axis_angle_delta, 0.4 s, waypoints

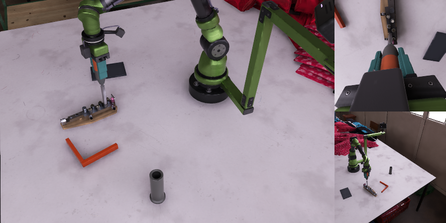R 420 -26 191, 1 0 -100, 26 -97 1, 35. Camera 510 875 858, -25 -67 -70, -93 35 -1

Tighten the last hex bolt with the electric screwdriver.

position: 0.0 0.1 -0.3; rotation: -0.01 -0.02 1.00 0.4; gripper: 0.0
